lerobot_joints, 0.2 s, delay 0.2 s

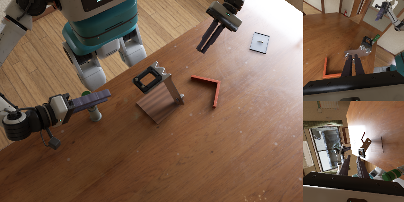R joints 46 63 -31 94 -42 80 -141, 447 -201 1076, 0 94 -33, -27 -32 -91, 25. L joints 37 84 -42 113 -45 55 -34, 421 224 982, 21 -81 -54, -74 -50 46, 11. Torso joints 339. Base. Camera 868 -302 1828, -38 25 -89, 55 83 0
{"right_j1.pos": 45.8, "right_j2.pos": 63.4, "right_j3.pos": -30.7, "right_j4.pos": 94.1, "right_j5.pos": -42.5, "right_j6.pos": 80.3, "right_j7.pos": -140.7, "right_grip.pos": 20, "left_j1.pos": 37.1, "left_j2.pos": 84.2, "left_j3.pos": -41.7, "left_j4.pos": 112.5, "left_j5.pos": -45.4, "left_j6.pos": 54.9, "left_j7.pos": -33.9, "left_grip.pos": 8, "t1.pos": 338.8, "forward.pos": 0.0, "left.pos": 0.0, "turn_left.pos": 0.0}

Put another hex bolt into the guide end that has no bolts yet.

{"right_j1.pos": 45.9, "right_j2.pos": 63.3, "right_j3.pos": -30.8, "right_j4.pos": 94.0, "right_j5.pos": -42.5, "right_j6.pos": 80.4, "right_j7.pos": -140.6, "right_grip.pos": 20, "left_j1.pos": 35.6, "left_j2.pos": 76.2, "left_j3.pos": -40.4, "left_j4.pos": 119.9, "left_j5.pos": -46.8, "left_j6.pos": 43.3, "left_j7.pos": -43.7, "left_grip.pos": 6, "t1.pos": 338.8, "forward.pos": -0.1, "left.pos": 0.0, "turn_left.pos": 0.0}
